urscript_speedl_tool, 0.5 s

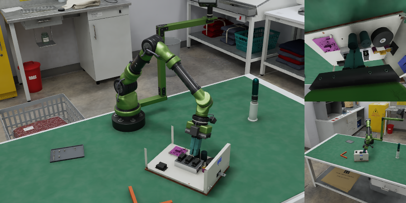R 137 843 1166, -20 94 -27, 81 0 -58, 5. Camera 905, -2 46 89, 100 4 0

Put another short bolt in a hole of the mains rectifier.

speedl(in_tool([0.000, 0.000, 0.000, 0.00, 0.00, 0.00]), a=5)
rq_move(200)
